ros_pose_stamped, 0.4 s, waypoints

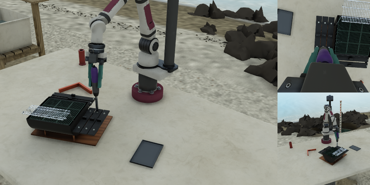R 387 16 224, 22 10 -97, 43 -90 0, 29. Camera 1178 902 839, -68 -55 -49, -64 77 1
pose: {position: {x: 0.3871, y: 0.0157, z: 0.2235}, orientation: {x: -0.968, y: -0.217, z: -0.121, w: 0.027}}
gripper: {position: 0.0292}

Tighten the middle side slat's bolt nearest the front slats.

pose: {position: {x: 0.3873, y: 0.0157, z: 0.2163}, orientation: {x: -0.968, y: -0.218, z: -0.122, w: 0.027}}
gripper: {position: 0.0000}
